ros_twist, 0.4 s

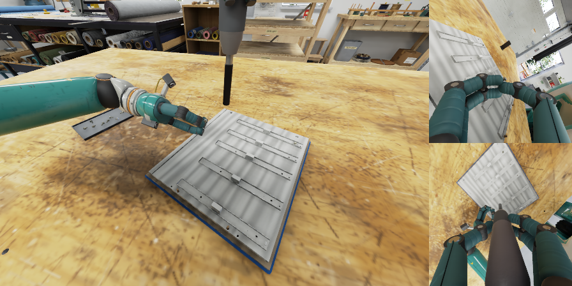R 405 60 288, -3 0 -100, -82 -56 2, 21, tips 0 -18 143, 12 20 146, -12 19 146. L 413 101 87, -5 -98 -18, -62 -12 78, 0, tips 0 5 128, 12 -5 129, -12 -4 130. Base. Head 15 45. Camera 187 21 277, 68 18 -71, 26 -97 0

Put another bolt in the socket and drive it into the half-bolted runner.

right_twist: {linear: {x: 0.000, y: 0.000, z: 0.000}, angular: {x: 0.00, y: 0.00, z: 0.00}}
right_gripper: {position: 0.006}
right_thumb: {thumb_x: 0.000, thumb_y: 0.000, thumb_z: 0.000}
right_index: {index_x: 0.000, index_y: 0.000, index_z: 0.000}
right_middle: {middle_x: 0.000, middle_y: 0.000, middle_z: 0.000}
left_twist: {linear: {x: -0.020, y: -0.099, z: 0.015}, angular: {x: -0.34, y: -0.11, z: 0.00}}
left_gripper: {position: 0.000}
left_thumb: {thumb_x: 0.000, thumb_y: 0.000, thumb_z: 0.000}
left_index: {index_x: 0.000, index_y: 0.000, index_z: 0.000}
left_middle: {middle_x: 0.000, middle_y: 0.000, middle_z: 0.000}
cmd_vel: {linear: {x: 0.000, y: 0.000}, angular: {z: 0.000}}
head: {pan: 0.00, tilt: 0.00}
